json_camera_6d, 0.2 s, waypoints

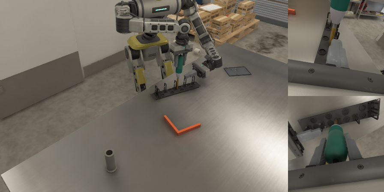R 192 -175 1272, -1 79 62, -92 24 -32, 36. L 246 -115 1361, -89 42 -17, -41 -56 72, 0. Base. Camera 1590, 0 -78 -62
{"right": {"position": [0.192, -0.175, 1.272], "rotation": [0.403, 0.565, -0.720, -0.915, 0.244, -0.321], "gripper": 0.036}, "left": {"position": [0.246, -0.115, 1.361], "rotation": [-0.205, -0.713, -0.671, -0.406, -0.561, 0.721], "gripper": 0.000}, "base": [0.000, 0.000, 0.000]}

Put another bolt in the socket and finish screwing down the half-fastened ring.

{"right": {"position": [0.192, -0.180, 1.265], "rotation": [0.403, 0.565, -0.720, -0.915, 0.240, -0.324], "gripper": 0.026}, "left": {"position": [0.247, -0.108, 1.367], "rotation": [-0.218, -0.704, -0.676, -0.406, -0.565, 0.718], "gripper": 0.000}, "base": [0.000, 0.000, 0.000]}
